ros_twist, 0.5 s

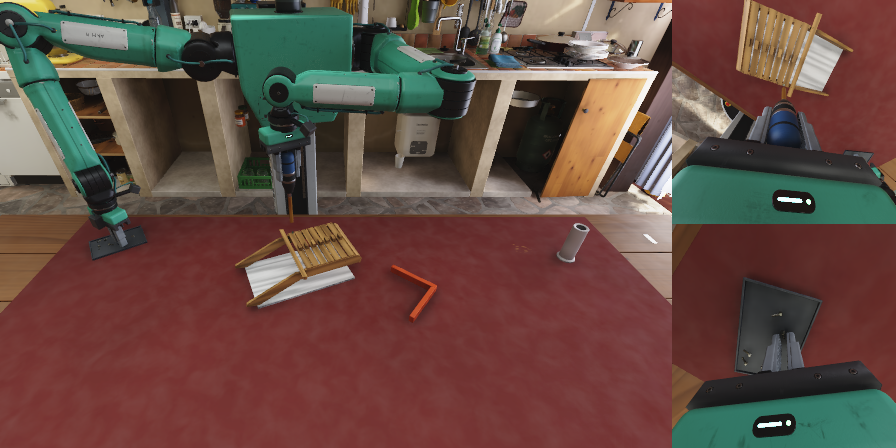R 233 -579 15, 0 0 -100, 70 71 0, 9. L 405 -80 272, 0 0 -100, 29 -96 0, 36. Base. Camera 1194 -165 700, -77 21 -60, 25 97 1

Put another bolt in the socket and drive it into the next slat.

right_twist: {linear: {x: -0.001, y: 0.000, z: 0.000}, angular: {x: 0.00, y: 0.00, z: 0.00}}
right_gripper: {position: 0.000}
left_twist: {linear: {x: 0.000, y: 0.000, z: 0.000}, angular: {x: 0.00, y: 0.00, z: 0.00}}
left_gripper: {position: 0.000}
cmd_vel: {linear: {x: 0.000, y: 0.000}, angular: {z: 0.000}}
